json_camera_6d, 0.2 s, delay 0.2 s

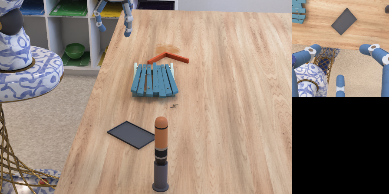R -81 -212 1474, 0 88 48, -47 43 -77, 80, tips 0 -48 146, 41 24 147, -41 24 146. Base. Camera 903, 0 -88 -48
{"arm": {"position": [-0.081, -0.212, 1.474], "rotation": [0.883, 0.229, -0.410, -0.469, 0.426, -0.774], "gripper": 0.080, "thumb": [0.000, -0.048, 0.146], "index": [0.041, 0.024, 0.147], "middle": [-0.041, 0.024, 0.146]}, "base": [0.000, 0.000, 0.000]}

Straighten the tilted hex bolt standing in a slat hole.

{"arm": {"position": [-0.082, -0.212, 1.474], "rotation": [0.883, 0.229, -0.410, -0.469, 0.427, -0.773], "gripper": 0.080, "thumb": [0.000, -0.048, 0.146], "index": [0.042, 0.024, 0.147], "middle": [-0.041, 0.024, 0.146]}, "base": [0.031, 0.106, 0.002]}
